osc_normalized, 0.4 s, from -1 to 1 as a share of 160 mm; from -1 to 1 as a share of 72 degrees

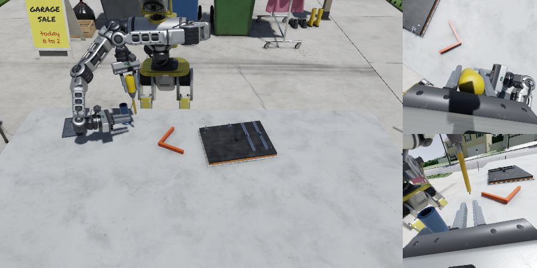R 471 -121 102, -42 89 -16, 91 42 1, 14. L 463 -78 260, 33 16 -93, 43 -90 0, 37. Base. Camera 1570 228 978, -75 0 -66, -1 100 0

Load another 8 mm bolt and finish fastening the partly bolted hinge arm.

[-0.092, -0.420, 0.204, -0.175, -0.280, 0.070, 0.81, -0.004, 0.463, 0.171, -0.002, -0.002, 0.059, 0.50, 0.000, 0.000, 0.000]
